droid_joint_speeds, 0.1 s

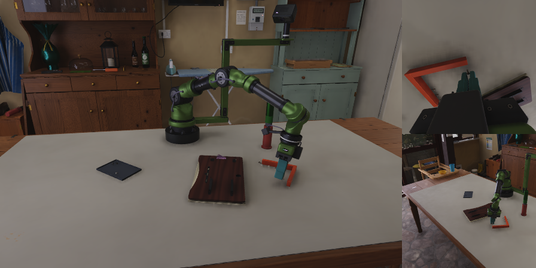R joints -33 62 4 49 -38 89 -41, 481 297 36, 0 -17 -99, 80 -59 11, 6. Camera 1257 -93 507, -92 14 -36, 15 99 0

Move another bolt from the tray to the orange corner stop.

[-0.01, 0.06, 0.00, -0.06, 0.00, -0.01, 0.01, 0.92]
